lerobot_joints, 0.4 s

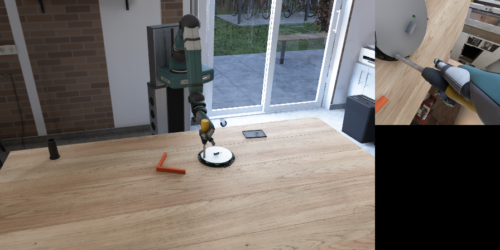R joints 21 48 112 -46 -80, 644 -262 135, 42 -80 -43, 85 51 -12, 0, tips 64 96 79, 21 37 79, 5 34 75. Torso joints 648. Base. Camera 1623 -927 803, -76 47 -45, 53 85 -1
{"j1.pos": 21.4, "j2.pos": 47.9, "j3.pos": 112.0, "j4.pos": -45.8, "j5.pos": -79.6, "grip.pos": 0, "thumb_x.pos": 64.5, "thumb_y.pos": 96.1, "thumb_z.pos": 78.9, "index_x.pos": 21.3, "index_y.pos": 37.3, "index_z.pos": 79.5, "middle_x.pos": 4.6, "middle_y.pos": 34.3, "middle_z.pos": 74.7, "t1.pos": 647.5, "forward.pos": 0.0, "left.pos": 0.0, "turn_left.pos": 0.0}

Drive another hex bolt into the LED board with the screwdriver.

{"j1.pos": 20.3, "j2.pos": 47.5, "j3.pos": 110.7, "j4.pos": -41.9, "j5.pos": -84.2, "grip.pos": 0, "thumb_x.pos": 64.6, "thumb_y.pos": 95.6, "thumb_z.pos": 79.6, "index_x.pos": 21.7, "index_y.pos": 37.8, "index_z.pos": 70.2, "middle_x.pos": 5.6, "middle_y.pos": 37.8, "middle_z.pos": 64.8, "t1.pos": 647.7, "forward.pos": 0.0, "left.pos": 0.0, "turn_left.pos": 0.0}
